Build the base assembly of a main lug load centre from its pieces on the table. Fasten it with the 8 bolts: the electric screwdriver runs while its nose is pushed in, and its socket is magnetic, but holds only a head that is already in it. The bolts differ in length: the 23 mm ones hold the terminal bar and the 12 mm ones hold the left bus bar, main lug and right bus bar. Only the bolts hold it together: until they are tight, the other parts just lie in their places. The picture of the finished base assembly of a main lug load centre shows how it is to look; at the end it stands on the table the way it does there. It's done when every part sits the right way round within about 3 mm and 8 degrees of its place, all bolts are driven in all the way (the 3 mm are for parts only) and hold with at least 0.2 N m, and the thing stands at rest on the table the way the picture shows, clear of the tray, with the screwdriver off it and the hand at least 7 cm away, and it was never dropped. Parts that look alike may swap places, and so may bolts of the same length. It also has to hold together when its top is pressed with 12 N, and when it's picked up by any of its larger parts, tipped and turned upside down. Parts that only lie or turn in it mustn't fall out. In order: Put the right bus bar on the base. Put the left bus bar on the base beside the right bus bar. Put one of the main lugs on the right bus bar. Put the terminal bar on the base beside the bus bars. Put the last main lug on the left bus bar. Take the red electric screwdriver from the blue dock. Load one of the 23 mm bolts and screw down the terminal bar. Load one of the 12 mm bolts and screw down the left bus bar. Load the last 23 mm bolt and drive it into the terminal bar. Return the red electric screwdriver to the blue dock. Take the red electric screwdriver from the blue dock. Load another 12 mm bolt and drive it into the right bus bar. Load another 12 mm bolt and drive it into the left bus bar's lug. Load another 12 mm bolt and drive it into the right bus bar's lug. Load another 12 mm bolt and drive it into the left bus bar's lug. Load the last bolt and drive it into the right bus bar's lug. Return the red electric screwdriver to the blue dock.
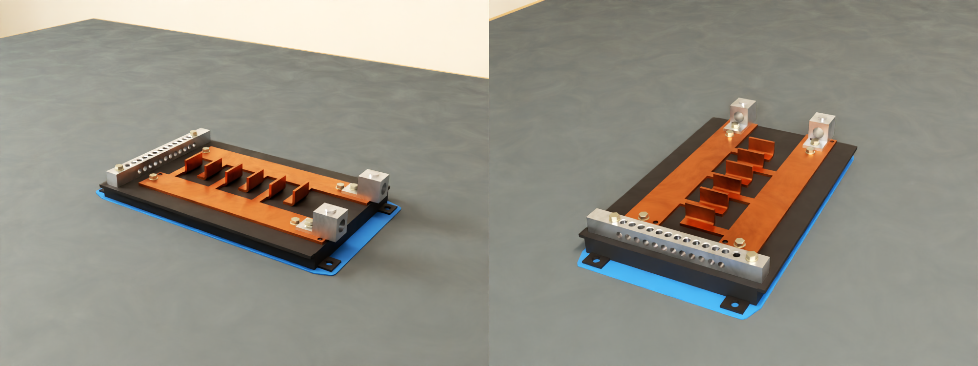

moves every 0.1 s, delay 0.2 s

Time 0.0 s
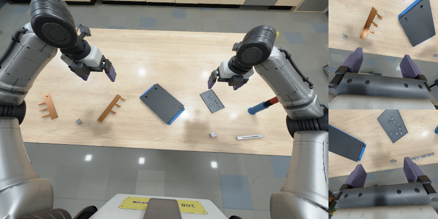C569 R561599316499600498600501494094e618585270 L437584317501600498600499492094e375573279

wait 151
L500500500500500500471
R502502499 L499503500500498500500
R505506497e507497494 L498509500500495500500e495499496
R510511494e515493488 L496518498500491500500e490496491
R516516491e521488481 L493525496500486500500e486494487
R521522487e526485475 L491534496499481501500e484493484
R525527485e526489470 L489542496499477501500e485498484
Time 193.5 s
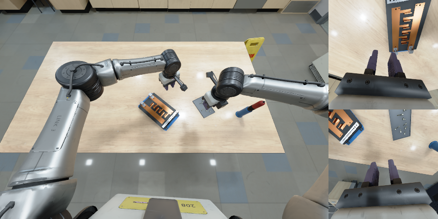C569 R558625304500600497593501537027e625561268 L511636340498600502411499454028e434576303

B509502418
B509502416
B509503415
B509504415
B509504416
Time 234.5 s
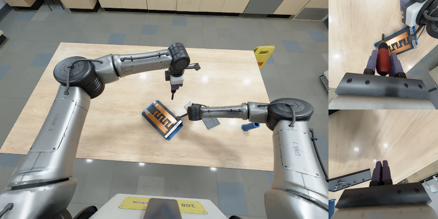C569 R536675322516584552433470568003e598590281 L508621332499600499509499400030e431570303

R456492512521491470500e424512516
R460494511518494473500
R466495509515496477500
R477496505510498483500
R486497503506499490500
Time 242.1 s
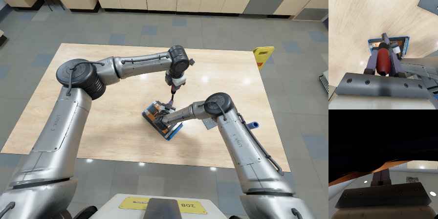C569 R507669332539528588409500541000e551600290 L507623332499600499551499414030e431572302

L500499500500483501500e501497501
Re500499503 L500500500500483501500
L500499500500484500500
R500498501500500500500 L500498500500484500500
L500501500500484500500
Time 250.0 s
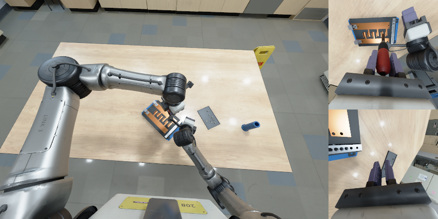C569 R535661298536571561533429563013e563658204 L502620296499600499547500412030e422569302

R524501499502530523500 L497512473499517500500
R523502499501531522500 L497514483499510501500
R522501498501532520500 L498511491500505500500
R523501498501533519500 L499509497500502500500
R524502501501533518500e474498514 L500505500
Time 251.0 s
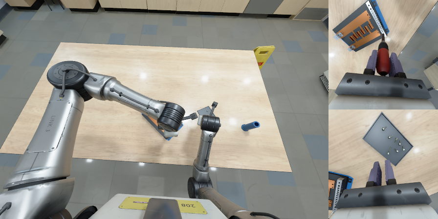C569 R563665297524593529594486468013e537657210 L500628276498600499509499400030e424573302

R524510534498535510500e508490548
R522510533498534508500e511488544
R519510526498529506500
R514510520498523505500
R508510513499515503500
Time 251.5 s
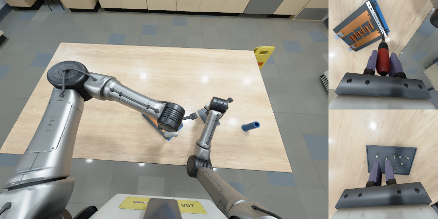C569 R574671312517598512556501417013e539652234 L500628277498600499509499400030e424573302

R505508507500508501500
R502505502
hold
L500499500
hold
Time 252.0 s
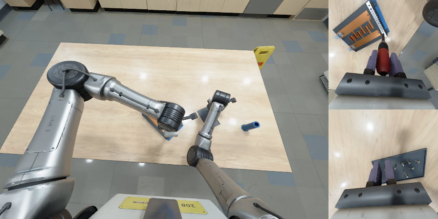C569 R578675318514599506533501406013e539648243 L500628277498600499509499400030e424573302

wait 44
L500500500
L500501499
L500503499
L500504499
L500504500
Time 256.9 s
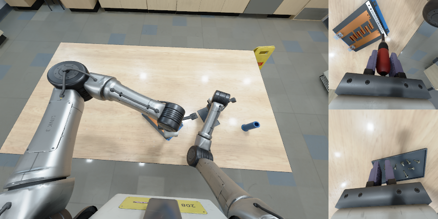C569 R578675318514599507533501406013e539649243 L500628276498600499509499400030e424573302

L499504499
L500503499
L500503500
hold
hold
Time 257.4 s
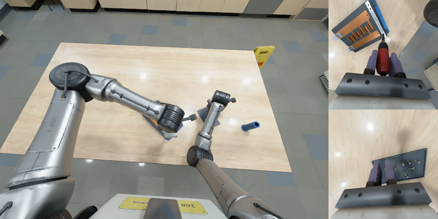C569 R578675318514599507533502406013e539649243 L500630276498600499509500400030e424574302

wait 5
L499501499
L499500499
L499499499
R500500500 L499498499
hold
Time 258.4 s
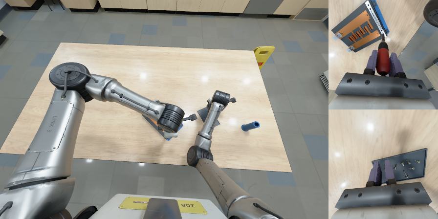C569 R578675318514599507533502406013e539649243 L500629276498600499509500400030e424574302

hold
L500500501
L500502501
L500503500
hold
L500500500
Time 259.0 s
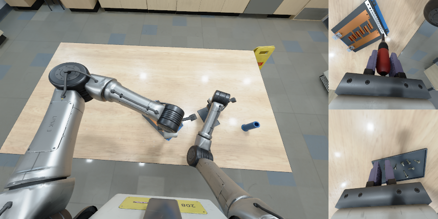C569 R578675318514599507533502406013e539648243 L500629276498600499509499400030e423574302

hold
hold
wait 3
L500500500
L500503500
L500508500
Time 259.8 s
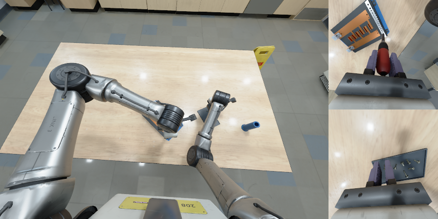C569 R578675318514599507533501406013e539648243 L500630276498600499509499400030e423575301

L500510500
L500511499
L499511499
L499511499
L499508499
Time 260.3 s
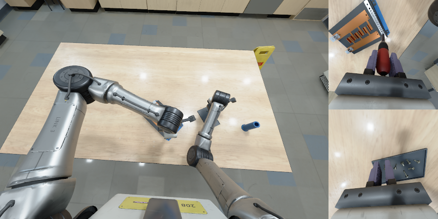C569 R578675318514599507533502406013e539648243 L500634276498600500509500400030e424577301

L499506498
hold
L499505498
L499505498
hold
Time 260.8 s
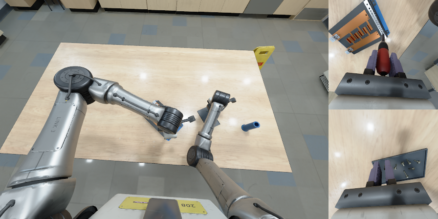C569 R578675318514599507533502406013e539649243 L500635276498600500509500400030e424578301

hold
L499505498
hold
hold
L499505498
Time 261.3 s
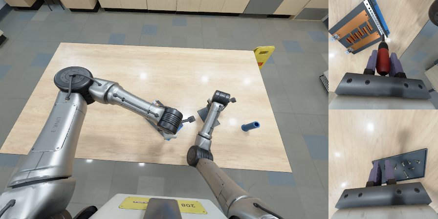C569 R578675318514599507533502406013e539649243 L500635276499600500509500400030e423578301

hold
L499505498
hold
L499505498
hold
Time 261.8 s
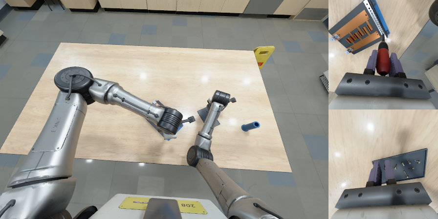C569 R578675318514599507533502406013e539649243 L500635276499600500509500400030e423578301

L499505498
hold
L499505498
hold
L499505498
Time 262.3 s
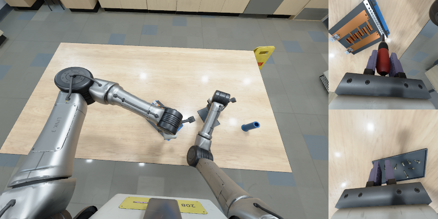C569 R578675318514599507533502406013e539649243 L500636276499600500509500400030e423578301

hold
L499505498
hold
L499505498
hold
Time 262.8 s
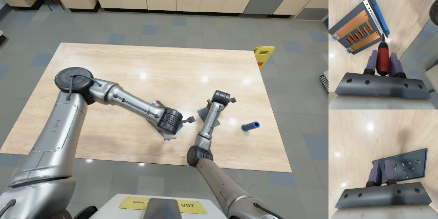C569 R578675318514599507533502406013e539649243 L500636276499600500509500400030e423579301

L499505498
hold
L499505498
hold
L499505498
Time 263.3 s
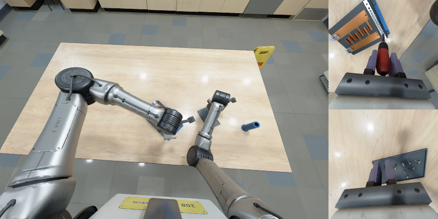C569 R578675318514599507533502406013e539649243 L500636276499600500509500400030e423579301

L499506498
hold
L499505498
hold
hold
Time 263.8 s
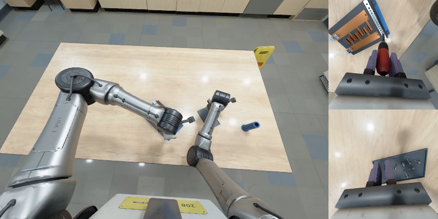C569 R578675318514599507533502406013e539649243 L500636276499600500509500400030e424579301

hold
hold
hold
hold
Le491560484
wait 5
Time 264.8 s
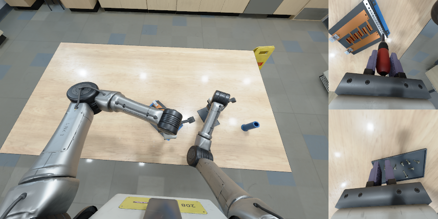C569 R578676318514599506533501406013e539649243 L500637276498600501509501400030e422593297

hold
hold
hold
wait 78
R500502499 L500504498
R500504500 L500502499
